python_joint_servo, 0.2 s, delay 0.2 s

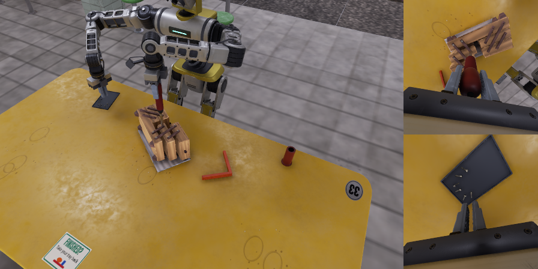R joints 61 74 -78 114 -104 79 143, 366 -335 77, 0 0 -100, -98 21 0, 9. L joints 108 28 -88 86 -74 100 -11, 470 111 329, 1 -1 -100, -94 -34 0, 34. Torso joints 399. Base. Camera 1148 668 1008, -60 -32 -73, -47 88 0
right.servo_j([1.067, 1.295, -1.365, 1.996, -1.812, 1.371, 2.496])
right.gripper.move(0.009)
left.servo_j([1.883, 0.494, -1.537, 1.495, -1.300, 1.752, -0.192])
left.gripper.move(0.034)
torso.move(0.399)
base.move(0.000, 0.000, 0.000)

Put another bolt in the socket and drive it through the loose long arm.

right.servo_j([1.035, 1.281, -1.368, 1.992, -1.839, 1.350, 2.686])
left.servo_j([1.885, 0.493, -1.537, 1.493, -1.298, 1.755, -0.192])
left.gripper.move(0.000)
